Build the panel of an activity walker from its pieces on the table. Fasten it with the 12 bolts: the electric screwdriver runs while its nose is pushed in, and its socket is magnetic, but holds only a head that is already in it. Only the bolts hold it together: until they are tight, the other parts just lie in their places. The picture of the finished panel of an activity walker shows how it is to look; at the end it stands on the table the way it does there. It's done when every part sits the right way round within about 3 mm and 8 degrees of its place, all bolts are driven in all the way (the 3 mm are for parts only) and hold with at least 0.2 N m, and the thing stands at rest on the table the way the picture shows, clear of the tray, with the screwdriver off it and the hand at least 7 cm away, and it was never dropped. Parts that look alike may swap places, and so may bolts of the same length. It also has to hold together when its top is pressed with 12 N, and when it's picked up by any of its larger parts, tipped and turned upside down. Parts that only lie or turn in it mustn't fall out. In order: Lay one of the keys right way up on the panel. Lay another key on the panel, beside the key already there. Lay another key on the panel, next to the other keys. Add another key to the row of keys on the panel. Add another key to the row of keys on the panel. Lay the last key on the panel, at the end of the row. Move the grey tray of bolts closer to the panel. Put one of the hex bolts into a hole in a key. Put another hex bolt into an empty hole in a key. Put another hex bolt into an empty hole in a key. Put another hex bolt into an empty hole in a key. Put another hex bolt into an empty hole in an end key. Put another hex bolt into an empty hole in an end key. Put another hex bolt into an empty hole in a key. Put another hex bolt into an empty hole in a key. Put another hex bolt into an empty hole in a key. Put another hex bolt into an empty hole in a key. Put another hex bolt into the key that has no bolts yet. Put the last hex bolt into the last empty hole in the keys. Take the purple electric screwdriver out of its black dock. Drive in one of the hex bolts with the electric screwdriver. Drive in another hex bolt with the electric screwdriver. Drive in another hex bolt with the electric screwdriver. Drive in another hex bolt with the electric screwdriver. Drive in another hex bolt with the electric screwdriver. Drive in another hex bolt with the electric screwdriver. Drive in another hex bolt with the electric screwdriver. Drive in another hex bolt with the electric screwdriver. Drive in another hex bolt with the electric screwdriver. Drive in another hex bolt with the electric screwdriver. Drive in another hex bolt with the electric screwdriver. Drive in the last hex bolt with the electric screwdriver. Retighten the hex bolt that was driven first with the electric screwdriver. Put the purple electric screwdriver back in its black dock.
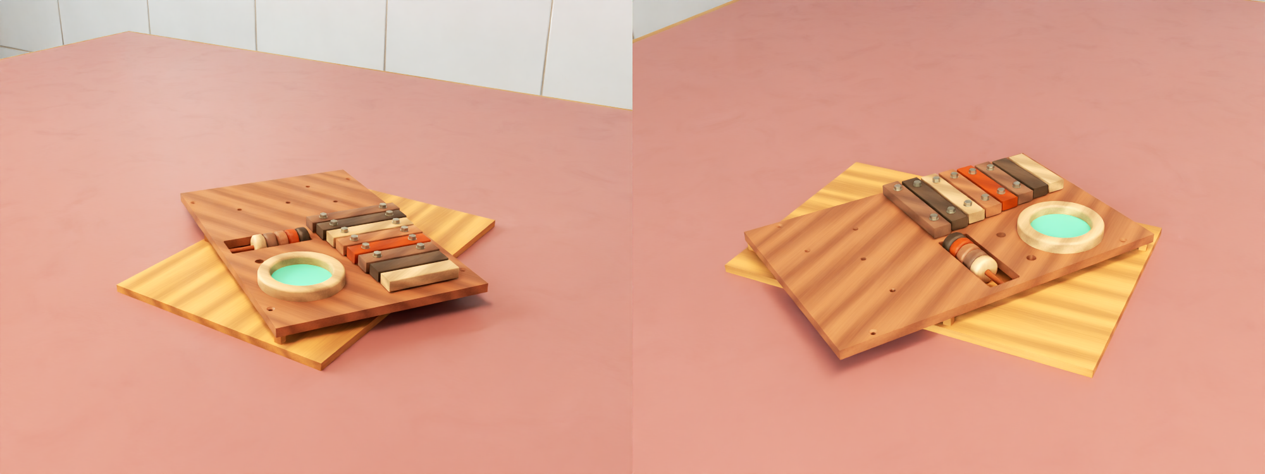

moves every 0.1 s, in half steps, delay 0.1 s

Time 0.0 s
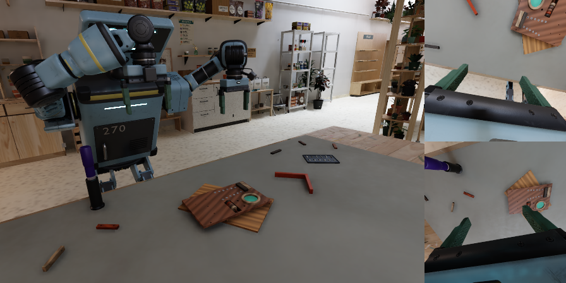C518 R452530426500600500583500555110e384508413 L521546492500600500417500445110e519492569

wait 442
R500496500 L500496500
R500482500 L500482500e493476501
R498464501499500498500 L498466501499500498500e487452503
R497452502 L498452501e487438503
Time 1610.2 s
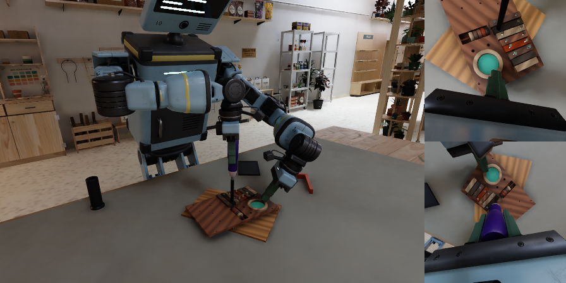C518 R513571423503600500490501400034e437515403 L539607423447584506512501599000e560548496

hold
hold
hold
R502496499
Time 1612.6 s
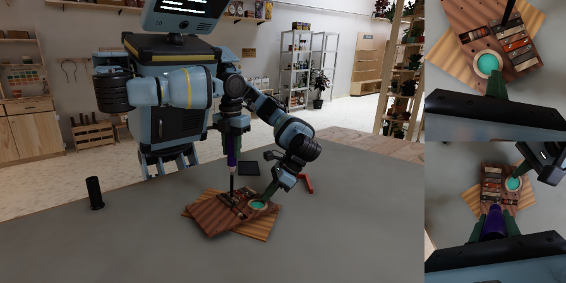C518 R513568426502600502576500435034e438513404 L539607423447584506512501599000e560548496

hold
hold
hold
hold
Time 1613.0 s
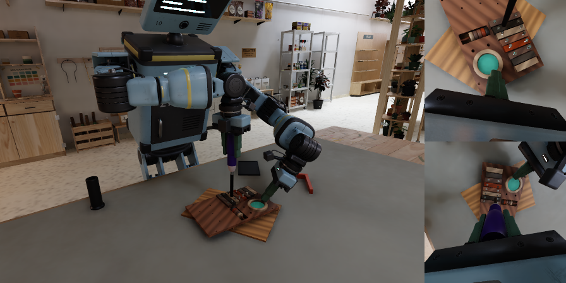C518 R513568426502600502577500436034e438513404 L539607423447584506512501599000e560548496

hold
hold
hold
hold
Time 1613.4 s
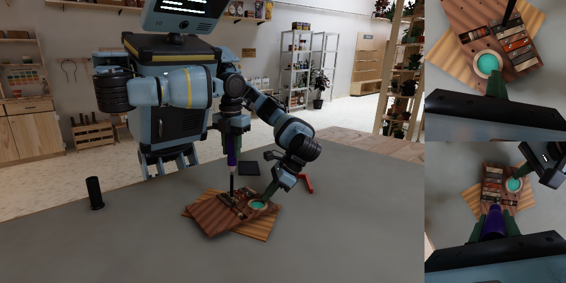C518 R513568426502600502577500436034e438513404 L539607423447584506512501599000e560548496

hold
hold
hold
hold
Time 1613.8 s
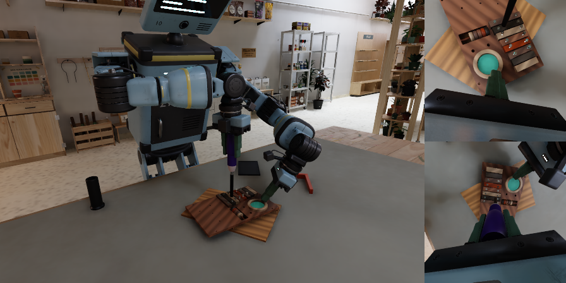C518 R513568426502600502577500436034e438513404 L539607423447584506512501599000e560548496

hold
hold
hold
hold
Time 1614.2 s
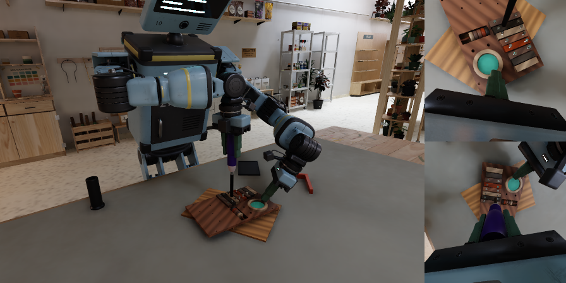C518 R513568426502600502577500436034e438513404 L539607423447584506512501599000e560548496

hold
hold
hold
hold
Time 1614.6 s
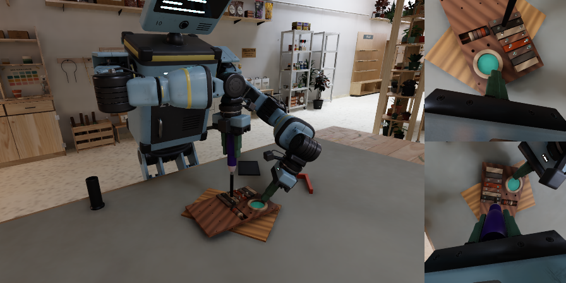C518 R513568426502600502577500436034e438513404 L539607423447584506512501599000e560548496

hold
hold
hold
hold
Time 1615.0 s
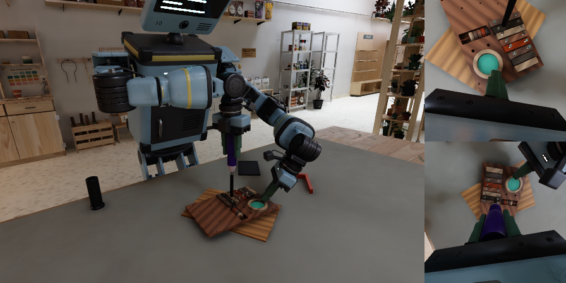C518 R513568426502600502577500436034e438513404 L539607423447584506512501599000e560548496

hold
hold
hold
hold
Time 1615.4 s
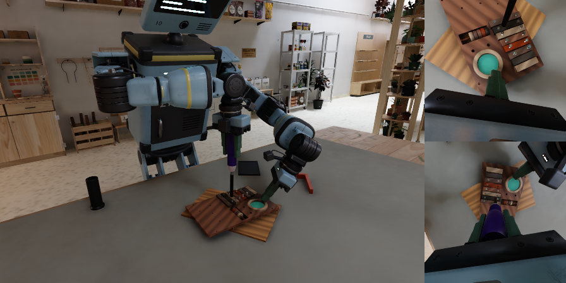C518 R513568426502600502577500436034e438513404 L539607423447584506512501599000e560548496

hold
hold
hold
hold
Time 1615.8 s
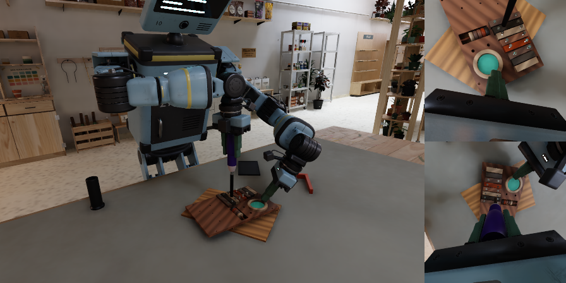C518 R513568426502600502577500436034e438513404 L539607423447584506512501599000e560548496

hold
hold
hold
hold
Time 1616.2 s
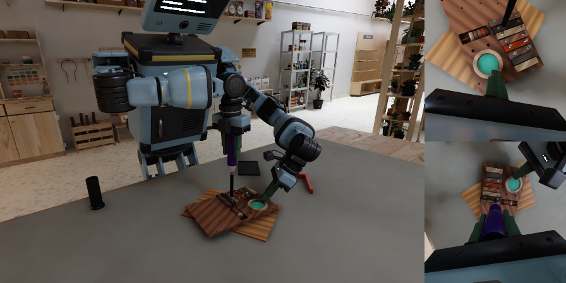C518 R513568426502600502577500436034e438513404 L539607423447584506512501599000e560548496

hold
hold
hold
hold
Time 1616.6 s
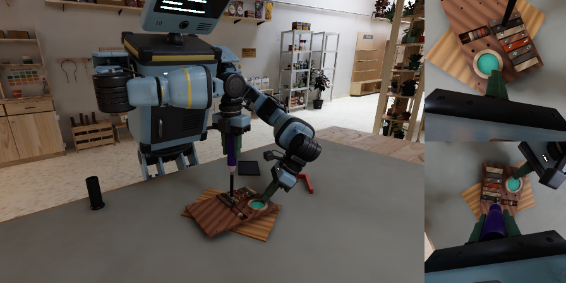C518 R513568426502600502577500436034e438513404 L539607423447584506512501599000e560548496

hold
hold
hold
hold
